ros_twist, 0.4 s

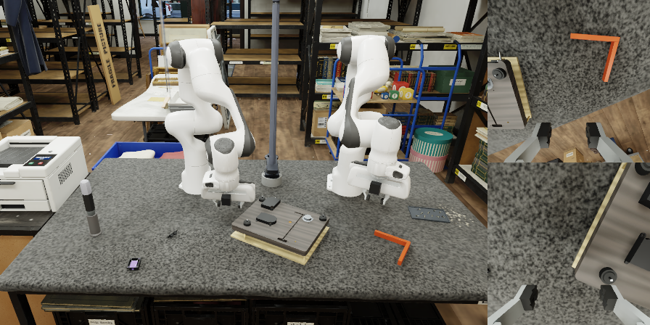R 415 -183 133, -23 2 -97, 10 99 0, 71. L 499 333 218, 0 0 -100, 50 87 0, 39. Camera 1585 -92 879, -90 -3 -44, -3 100 0

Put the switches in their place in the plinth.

right_twist: {linear: {x: 0.004, y: -0.084, z: 0.000}, angular: {x: 0.03, y: 0.13, z: -0.70}}
right_gripper: {position: 0.071}
left_twist: {linear: {x: 0.000, y: 0.000, z: 0.000}, angular: {x: 0.00, y: 0.00, z: 0.00}}
left_gripper: {position: 0.039}
